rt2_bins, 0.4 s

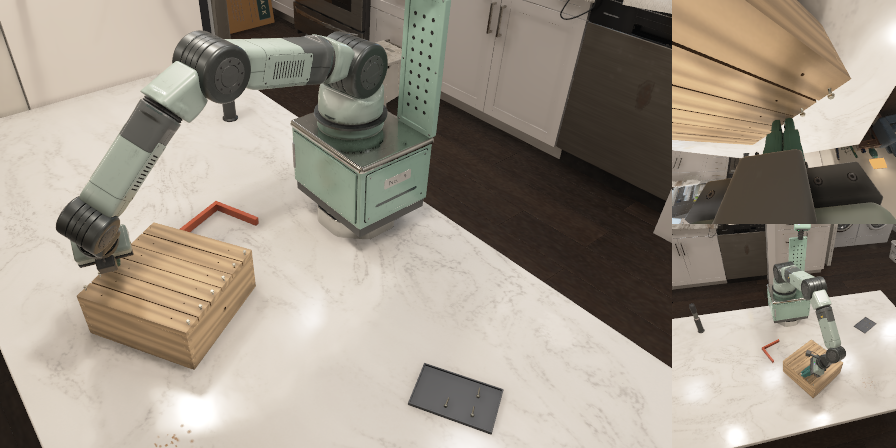R 572 -56 125, -19 -55 -82, 96 -29 -2, 6. Camera 762 914 913, -48 -62 -62, -79 61 0

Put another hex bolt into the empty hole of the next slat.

0 128 130 132 128 128 128 254
